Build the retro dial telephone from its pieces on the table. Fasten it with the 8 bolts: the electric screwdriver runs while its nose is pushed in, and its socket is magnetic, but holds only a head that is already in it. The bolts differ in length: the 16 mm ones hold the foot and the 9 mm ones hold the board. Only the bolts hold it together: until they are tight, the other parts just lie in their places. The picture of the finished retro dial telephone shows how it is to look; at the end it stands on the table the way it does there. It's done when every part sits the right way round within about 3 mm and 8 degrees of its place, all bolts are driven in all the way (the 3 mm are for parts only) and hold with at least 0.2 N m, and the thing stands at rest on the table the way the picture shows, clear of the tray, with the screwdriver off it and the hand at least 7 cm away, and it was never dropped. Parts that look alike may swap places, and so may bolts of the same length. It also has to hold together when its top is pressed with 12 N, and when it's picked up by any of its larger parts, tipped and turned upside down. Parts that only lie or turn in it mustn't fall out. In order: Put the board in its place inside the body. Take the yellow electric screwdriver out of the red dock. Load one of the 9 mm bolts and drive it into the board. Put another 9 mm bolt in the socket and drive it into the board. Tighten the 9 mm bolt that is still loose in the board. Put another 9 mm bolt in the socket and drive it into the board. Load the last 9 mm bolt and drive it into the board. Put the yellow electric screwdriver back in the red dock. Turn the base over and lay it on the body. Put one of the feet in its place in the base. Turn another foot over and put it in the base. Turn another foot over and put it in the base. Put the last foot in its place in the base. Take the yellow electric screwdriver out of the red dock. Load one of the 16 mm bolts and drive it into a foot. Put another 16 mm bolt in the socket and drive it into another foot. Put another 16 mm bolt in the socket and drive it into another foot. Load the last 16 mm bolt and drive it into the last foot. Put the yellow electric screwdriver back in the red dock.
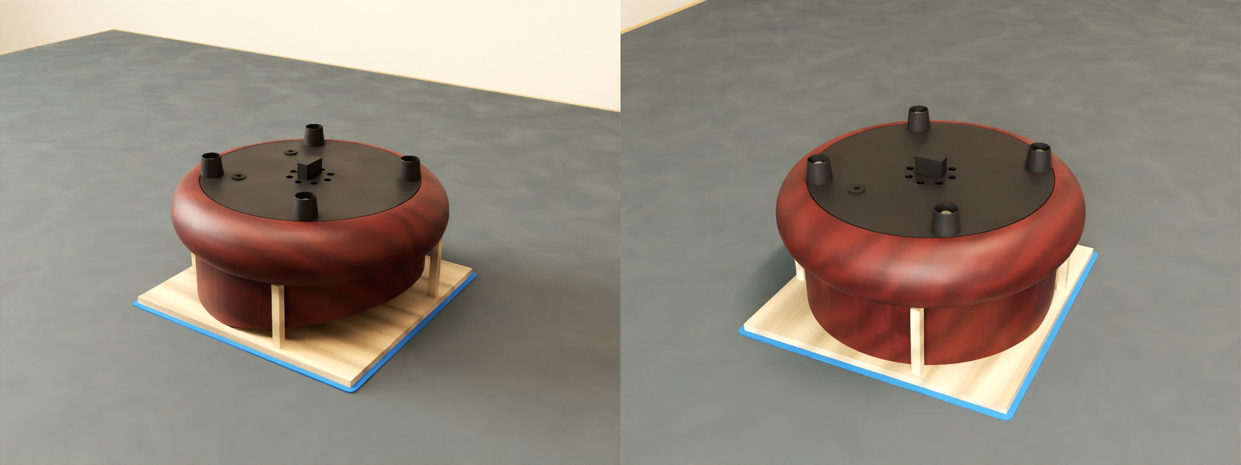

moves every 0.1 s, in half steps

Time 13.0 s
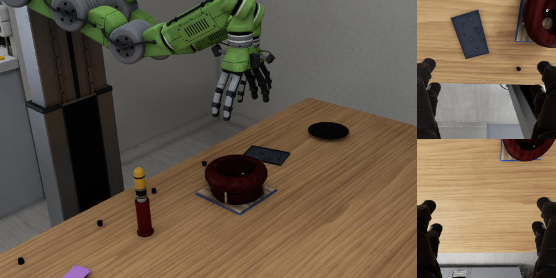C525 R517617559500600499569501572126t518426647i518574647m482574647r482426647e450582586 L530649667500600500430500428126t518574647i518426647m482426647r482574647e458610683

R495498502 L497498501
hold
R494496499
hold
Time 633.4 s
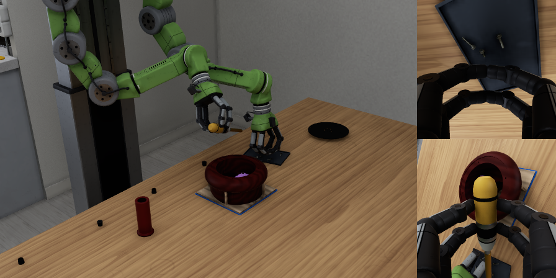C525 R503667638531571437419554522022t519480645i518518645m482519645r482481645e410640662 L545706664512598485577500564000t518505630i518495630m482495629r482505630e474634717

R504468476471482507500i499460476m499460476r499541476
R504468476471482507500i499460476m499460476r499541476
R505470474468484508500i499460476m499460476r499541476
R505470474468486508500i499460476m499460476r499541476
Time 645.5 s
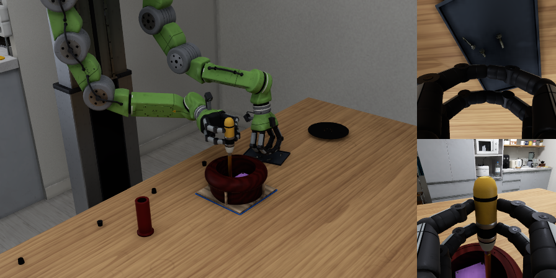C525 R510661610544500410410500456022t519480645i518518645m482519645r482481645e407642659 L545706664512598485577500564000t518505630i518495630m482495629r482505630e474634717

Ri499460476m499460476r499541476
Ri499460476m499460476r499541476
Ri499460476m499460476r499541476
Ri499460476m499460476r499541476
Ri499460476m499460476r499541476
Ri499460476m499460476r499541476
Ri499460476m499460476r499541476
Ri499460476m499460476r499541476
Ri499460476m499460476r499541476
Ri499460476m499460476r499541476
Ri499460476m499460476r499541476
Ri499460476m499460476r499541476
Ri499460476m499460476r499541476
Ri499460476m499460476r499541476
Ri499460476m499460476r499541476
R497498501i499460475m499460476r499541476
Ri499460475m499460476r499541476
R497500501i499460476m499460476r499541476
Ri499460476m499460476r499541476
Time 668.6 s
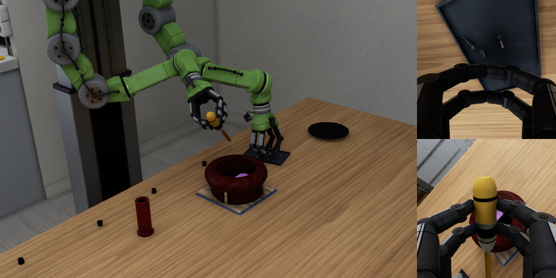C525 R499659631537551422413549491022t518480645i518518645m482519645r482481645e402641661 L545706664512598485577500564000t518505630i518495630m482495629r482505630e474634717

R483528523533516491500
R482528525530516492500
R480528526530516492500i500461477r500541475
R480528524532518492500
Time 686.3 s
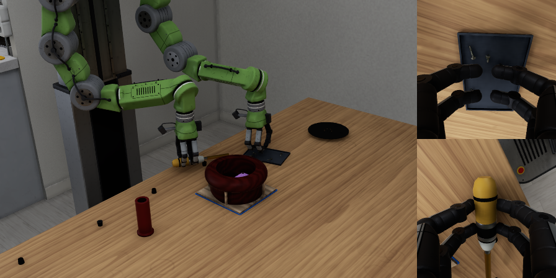C525 R476704654499600500474500596022t519480645i518518645m482519645r482481645e399641657 L538706673507600496547500588011t518513631i518487631m482487631r482513631e471633719

hold
hold
hold
hold
hold
Rt499527487
hold
hold
hold
hold
hold
hold
hold
hold
hold
hold
hold
hold
hold
Rt501527487
hold
hold
Rt500527487
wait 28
L497500501
L499510502500498500500
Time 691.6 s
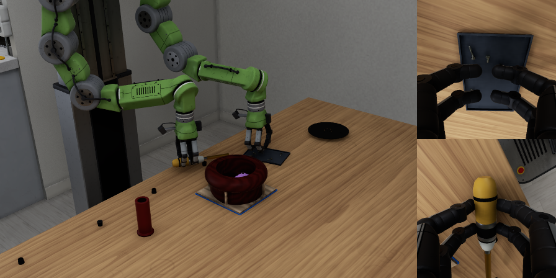C525 R476704653499600500474500596022t519480645i518518645m482519645r482481645e399641657 L538706673507600496547500588011t518513631i518487631m482487631r482513631e471633719

L499520502
L499526502501498498500
L499526502
L499516502
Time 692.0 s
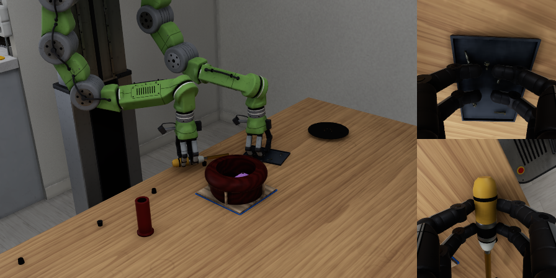C525 R476704653499600500474500596022t519480645i518518645m482519645r482481645e399641657 L539712673507600497546499589011t518513631i518487631m482487631r482513631e472634719

L497508503
hold
hold
Rm500460475
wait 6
L498500499
hold
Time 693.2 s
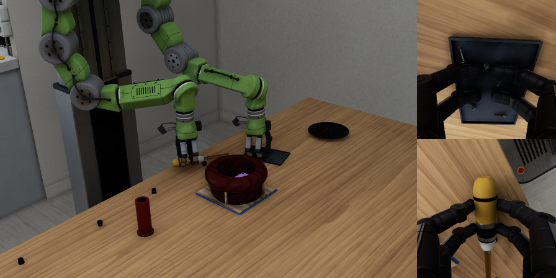C525 R476704654499600500474500596022t519480645i518518645m482519645r482481645e399641657 L538713674507600497546499589010t518513631i518487631m482487631r482513631e472634719

L498502499
L498504499
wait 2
Li500501500m500501499r500498499
L497504501t500498499i500504499m500504498r500495498
Lt500497499i500505498m500505498r500494497
hold
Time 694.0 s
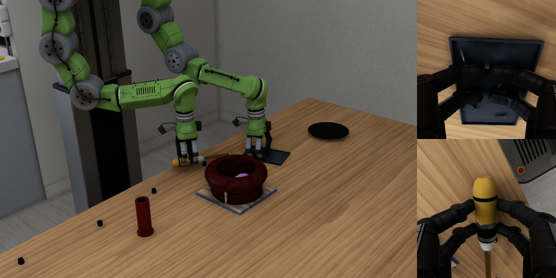C525 R476704653499600500474500596022t519480645i518518645m482519645r482481645e399641657 L538713673507600497546499589005t518511629i518490629m482489629r482510629e472634719

Lt500498500m500503499
L499502502t500498500i500502500m500502499r500498500
Lm500502499
L498502499i500502500m500502500
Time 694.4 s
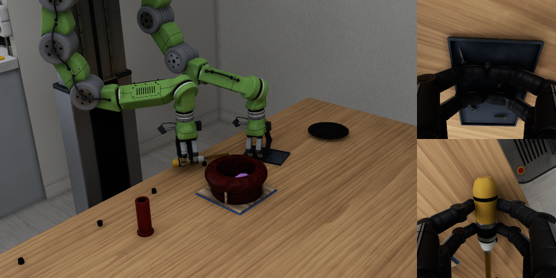C525 R476704654499600500474500596022t519480645i518518645m482519645r482481645e399641657 L538713674507600497546499589000t518508628i518493628m482492628r482507628e472635719

L498504499t500499501m500502500r500498500
Lm500502500
Lt500499501i500501500
Lt500498501i500502500m500502499r500498499
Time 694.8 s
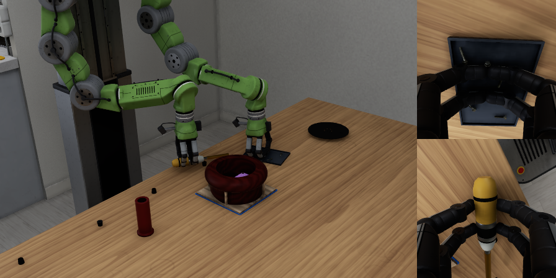C525 R476704654499600500474500596022t519480645i518518645m482519645r482481645e399641657 L538713673507600497546499589000t518508628i518493628m482493629r482506629e472634719

hold
hold
Lm500503499
hold
L497504501498498499500
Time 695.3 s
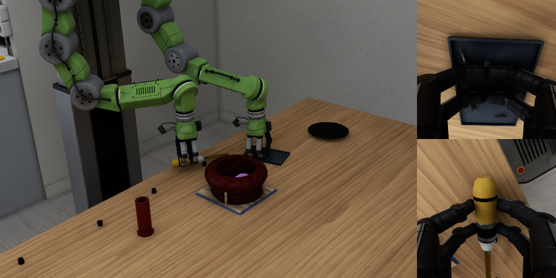C525 R476704654499600500474500596022t519480645i518518645m482519645r482481645e399641657 L538713673507600497546499589000t518508628i518493628m482493629r482506629e472634719

hold
Li500503499r500497499
Le503490499
hold
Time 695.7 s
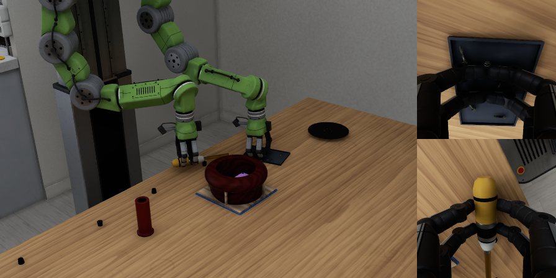C525 R476704653499600500474500596022t519480645i518518645m482519645r482481645e399640657 L538713674507600497545500589000t518507629i518493628m482493629r482506629e472634719

L498504499
hold
Lt500498500
Lt500496499i500506497m500505497r500495497
Lt500494497i500510494m500510494r500490494
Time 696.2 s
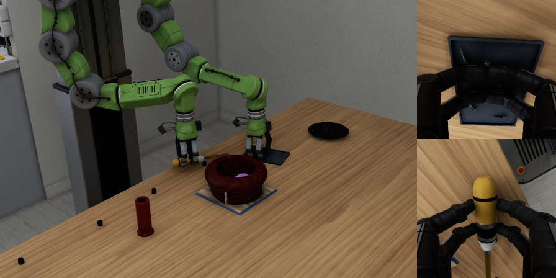C525 R476704654499600500474500596022t519480645i518518645m482519645r482481645e399640657 L539713673507600497545500589000t518507629i518493628m482493629r482506629e472633718

Lt500493497i500511494
Lm500510494r500490494
L497502501
hold
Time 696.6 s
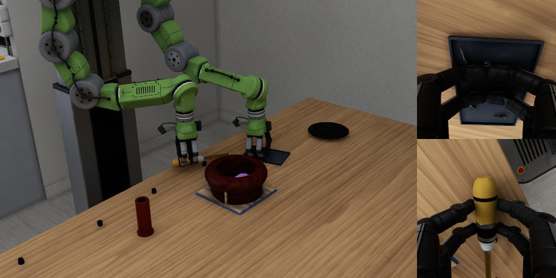C525 R476704653499600500474500596022t519480645i518518645m482519645r482481645e399640657 L539713673507600497545500589000t518507629i518493629m482494629r482506629e472633719

hold
hold
hold
Lt500493496
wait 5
L498502499
L498498499
R504498502 L498490499
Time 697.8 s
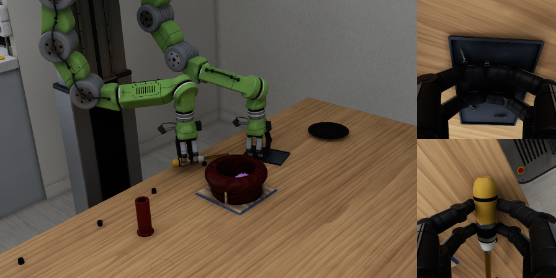C525 R476704654499600500474500596022t519480645i518518645m482519645r482481645e399640657 L538713673507600497545500589000t518507629i518493629m482494629r482506629e472633719

R510498502 L500482500
R522498505 L499476502500498500500i500512492
R532498508 L501474503500494500500
R543496511499498497500 L508478501499480502500
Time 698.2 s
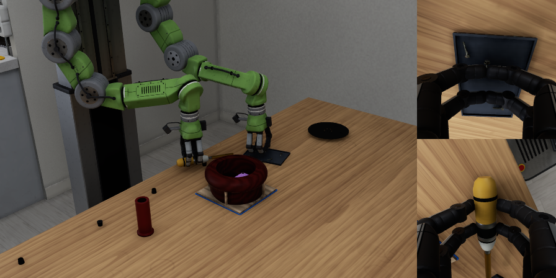C525 R481704654499600500474500596022t519480645i518518645m482519645r482481645e404639657 L539709673508600497543500590000t518506629i518493629m482494629r482506629e472632719

R552496512 L514486502500464504500
R554496511 L523490502499450506500
R551496509 L527494503500442509500
R551496509501500498500 L528496501501440507500t500494497
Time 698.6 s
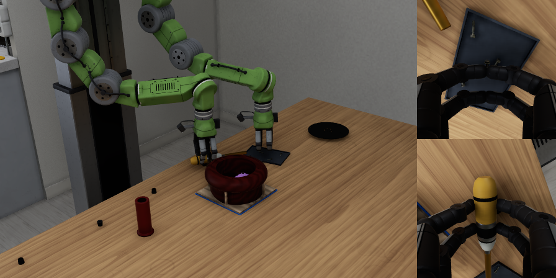C525 R492704657500600499473501596022t519480645i518518645m482519645r482481645e415637657 L544707674503600498509501600000t518506629i518493629m482494629r482506629e477630716

R550496511 L526496501502442505500
R545496511 L518498504501454503500
R538496508 L510498502501472503500
R528494506 L504498502502486501500
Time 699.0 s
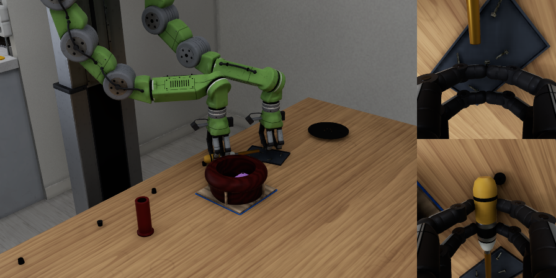C525 R503704659500600499473501596022t519480645i518518645m482519645r482481645e426633658 L548707674500600500475500597000t518506629i518493630m482494629r482506629e483628713

R516494503
R506496501
Ri501461477
R497498501i501461477
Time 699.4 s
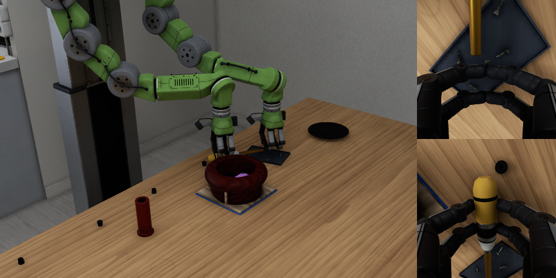C525 R506703659500600499473501596022t519480645i518518645m482519645r482481645e429632658 L549707674500600501473499596000t518506629i518493630m482494629r482506629e483627713

Ri501461477
R497496501501500498500i501461477m501460475r501541475
Ri501461477m501460475r501541475
Ri501461477m501460475r501541475 Li500512491
R498498499i501461477m501460475r501541475
Ri501461477m501460475r501541475 Lt500495497
Ri501461477m501460475r501541475
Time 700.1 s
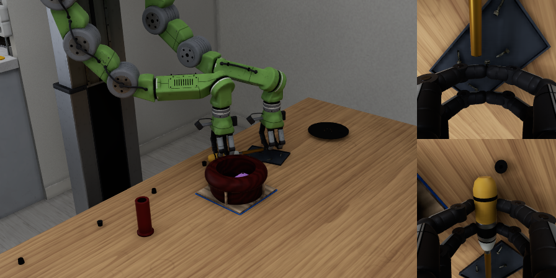C525 R506703659501600500473500596022t519480645i518518645m482519645r482481645e428632658 L549707674500600501473500596000t518506629i518493630m482494629r482506629e483627713

Ri501461477m501460475r501541475
Ri501461477m501460475r501541475
Ri501461477m501460475r501541475
Ri501461477m501460475r501541475
Ri501461477m501460475r501541475
Ri501461477m501460475r501541475 Li500513491
Ri501461477m501460475r501541475
Ri501461477m501460475r501541475 Li500512491
Ri501461477m501460475r501541475
Ri501461477m501460475r501541475
Ri501461477m501460475r501541475
Ri501461477m501460475r501541475
Ri501461477m501460475r501541475
Ri501461477m501460475r501541475
Ri501461477m501460475r501541475
Ri501461477m501460475r501541475
Ri501461477m501460475r501541475
Ri501461477m501460475r501541475
Ri501461477m501460475r501541475
Rt499527487i501461477m501460475r501541475
Ri501461477m501460475r501541475 Lt500495498i500513490
Ri501461477m501460475r501541475
Rt500527487i501461477m501460475r501541475
Ri501461477m501460475r501541475
Ri501461477m501460475r501541475
Ri501461477m501460475r501541475
Ri501461477m501460475r501541475
Ri501461477m501460475r501541475
Ri501461477m501460475r501541475
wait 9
Li500513489
hold
hold
hold
hold
hold
Lt500496498
hold
hold
hold
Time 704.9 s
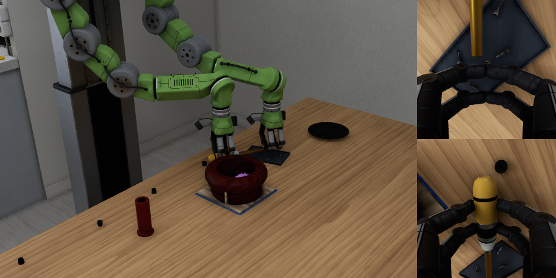C525 R506703659501600500473500596022t518480645i518518645m482519645r482481645e428632658 L549707674500600501473500596000t518506629i518494630m482494629r482506629e483627713

hold
hold
hold
hold
hold
Lt500496499
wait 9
Li500513488
hold
hold
hold
Rt501527487
hold
hold
Rt500527487
Li500514488
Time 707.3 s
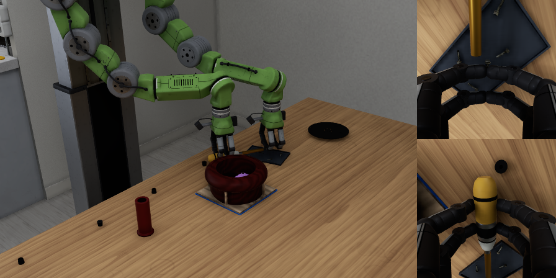C525 R506703659501600500473500596022t519480645i518518645m482519645r482481645e428632658 L549707674500600501473500596000t518506629i518494630m482494629r482506629e483627713

L499498493
L499496487
L499496487
L496496489
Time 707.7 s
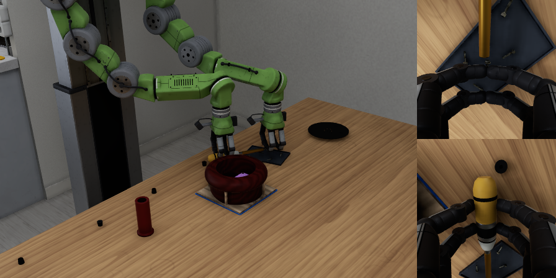C525 R506703659501600500473500596022t519480645i518518645m482519645r482481645e428632658 L549706672500600501473499596000t518506629i518494630m482494629r482506629e484627712

L494496493
hold
L494498499
L492498499
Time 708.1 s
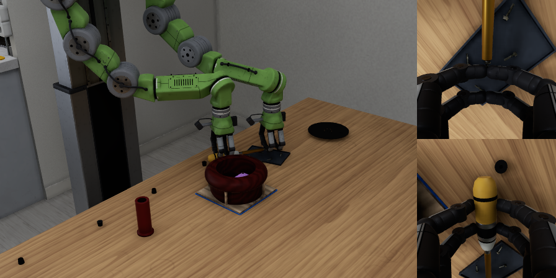C525 R506703659501600500473500596022t519480645i518518645m482519645r482481645e428632658 L548706671500600501473500596000t518506629i518494630m482494629r482506629e484627712

L490498498
L490498498
L488500497
L488500497i500514487
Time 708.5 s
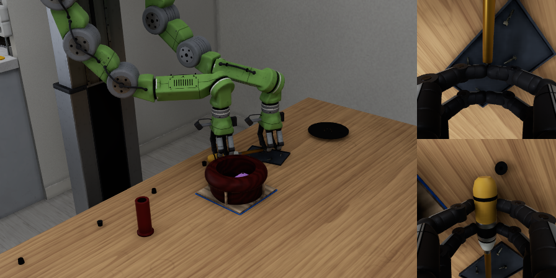C525 R505704659500600500473500596022t519480645i518518645m482519645r482481645e428632658 L547706671500600501473500596000t518507630i518494629m482494629r482506629e483627712

L487498499
L489498500t500492495i500509495m500511494r500489494
L490500498
L490500498
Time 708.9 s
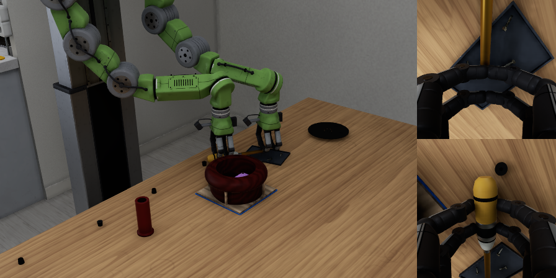C525 R505704659500600500473500596022t519480645i518519645m482518645r482480645e428632658 L546706671500600501473499596000t518506629i518495628m482494629r482506629e482627712

Li500510494m500512493
Lt500496498i500507497m500508496r500492496
hold
hold
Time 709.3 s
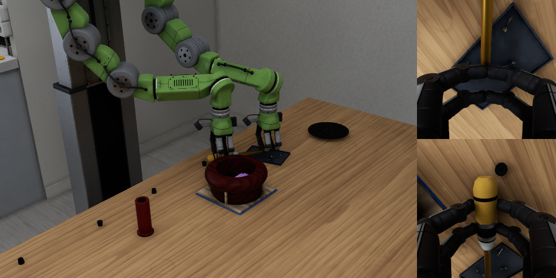C525 R505704659500600500473500596022t519480645i518518645m482519645r482481645e428632658 L545706670500600501473500596000t518506630i518496629m482494629r482506630e482627712

L497500501t500498498i500504498m500505497r500495497
L499500502t500502500i500498500m500500499r500500499
R502494501 Lt500504501i500495502m500496501r500504501
R497494501 Li500494502r500504501
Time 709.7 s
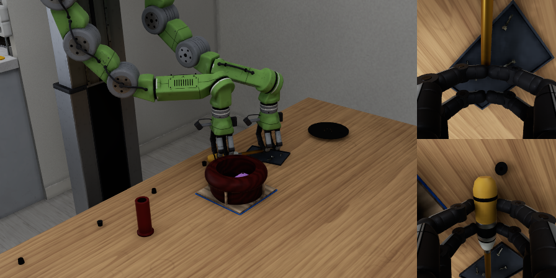C525 R505704659500600500473500596022t519480645i518518645m482519645r482481645e428632658 L546706671500600501473500596000t518509630i518493629m482492630r482508630e482627712

R492494499
R486496498 Li500496501
R480496496 L498498499498500499500r500501500
R478496495 Li500499500
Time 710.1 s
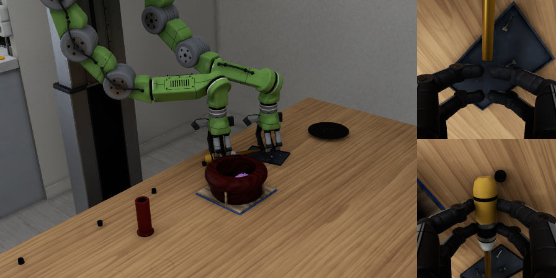C525 R502703658501600500473500596022t519480645i518518645m482519645r482481645e425633658 L546706670500600500473500596005t518510631i518489631m482490630r482510630e482627712

R480498496 Li500501500
R485500495
R488498497
R490498498
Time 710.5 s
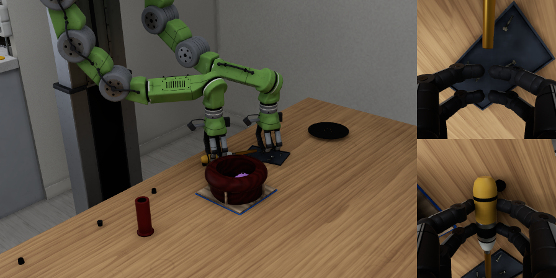C525 R500703658501600500473500596022t519480645i518518645m482519645r482481645e422634658 L546706670500600500473500596004t518510631i518490631m482490630r482510630e482627713

hold
hold
R498496499
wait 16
R493498501 Lt501503500i500498500m500498500r500502500
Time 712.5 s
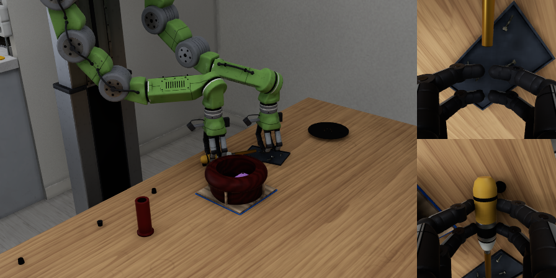C525 R499703657501600500473500596022t519480645i518518645m482519645r482481645e422634657 L546706670500600500473500596004t518510631i518490631m482490630r482510630e482627713

R478498501
R461500500 Lt500503500i500497500m500497500r500503500
R450502500 L497494501t500502500i500497500m500497500r500503500
R454498499 L497490501t500502500i500497500m500497500r500503500
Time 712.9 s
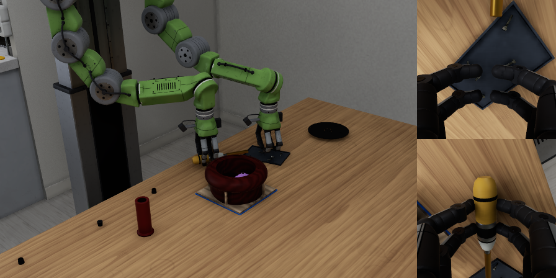C525 R492704658501600500473501596022t519480645i518518645m482519645r482481645e414637657 L546706671500600500473500596010t518513631i518487631m482487630r482513630e482627713

R471498500 L496486500t500507500i500492500m500492500r500508500
L494480499t500503500i500497500m500497500r500503500
L492476499t500507500i500493500m500493500r500507500
L492476499t500501500i500498500m500498500r500502500
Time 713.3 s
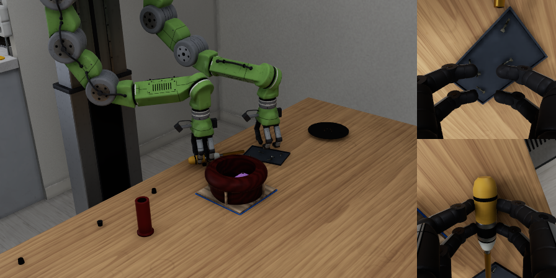C525 R489704658501600500473500596022t519480645i518518645m482519645r482481645e411637657 L545701670500600500473500596023t519520631i518481631m482481630r482519630e481627713

L487478501t500507501i500493500m500493500r500507500
L484476502t500501500i500498500m500498500r500502500
L480478500t500507500i500494500m500494500r500506500
L481480498t500501499i500499500m500499500r500501500
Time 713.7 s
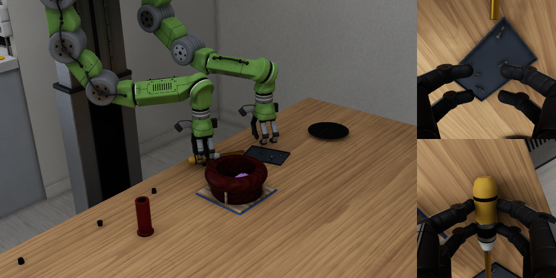C525 R489704658501600500473500596022t519480645i518518645m482519645r482481645e411637657 L541697670501600500473501596033t519524631i518476631m482476631r482524631e478626715

L483480499t500507500i500494500m500493500r500506500
L485480500t500501500i500498500m500498500r500502500
L485480500t500506500i500493500m500493500r500507500
L485480500t500501500i500499500m500499500r500502500
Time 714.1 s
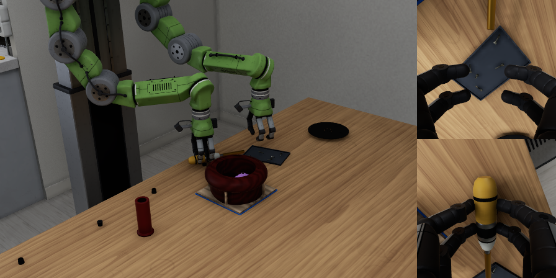C525 R489704658501600500473500596022t519480645i518518645m482519645r482481645e411637657 L538693670501600500473500596042t519529631i518471631m482471631r482529631e476625716

L485480500t500506502i500494503m500494503r500506503
L483482499t500501501i500499500m500499500r500501500
L483482499t500505504i500494505m500494505r500506505
Rr500542474 L483482499t500507509i500490511m500491511r500509511
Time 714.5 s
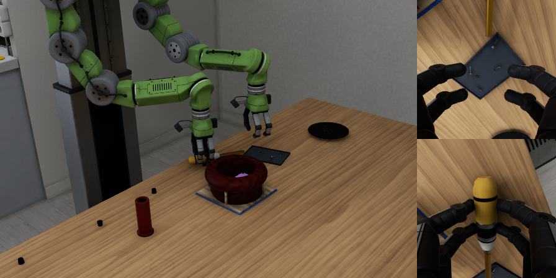C525 R489704658501600500473500596022t519480645i518518645m482519645r482481645e411637657 L535689670501600500473501596051t519533634i518467634m482466634r482534634e473624717

L487484501t500515514i500485514m500485514r500515514
L489486500t500517511i500485509m500483510r500517510
L491490500t500517505i500483504m500482504r500517504
L493494501t500517501i500482501m500482501r500518501
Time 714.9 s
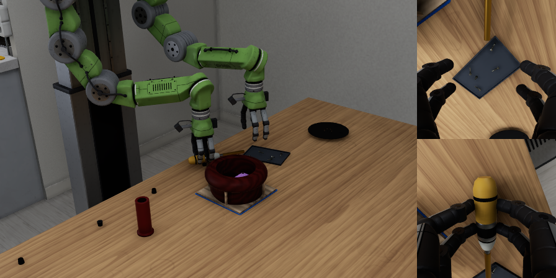C525 R489704658501600500473500596022t519480645i518518645m482519645r482481645e411637657 L533686670500600500473500596091t519554647i518446646m482445647r482554647e472623718

Lt500519499i500481500m500482500r500518500
Lt500518500i500483500m500484500r500517500
hold
Lm500495500
